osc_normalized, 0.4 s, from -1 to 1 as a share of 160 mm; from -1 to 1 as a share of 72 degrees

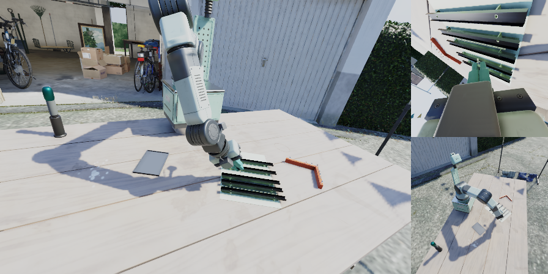R 448 3 63, -2 72 -69, -50 -61 -62, 5. Camera 861 -373 451, -77 43 -47, 43 90 11

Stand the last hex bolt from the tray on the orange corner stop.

[0.103, 0.544, 0.028, 0.128, 0.172, -0.144, 0.87]
